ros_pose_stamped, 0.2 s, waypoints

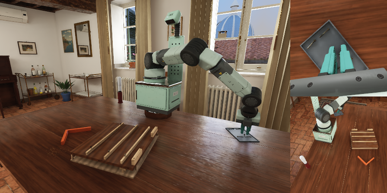R 12 535 24, -40 -2 -92, -6 100 0, 13. Camera 928 534 406, -80 -55 -24, -57 82 -1
pose: {position: {x: 0.0120, y: 0.5346, z: 0.0242}, orientation: {x: 0.028, y: -0.978, z: 0.006, w: 0.205}}
gripper: {position: 0.0132}

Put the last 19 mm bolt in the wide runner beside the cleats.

pose: {position: {x: 0.0112, y: 0.5337, z: 0.0333}, orientation: {x: 0.028, y: -0.986, z: 0.006, w: 0.166}}
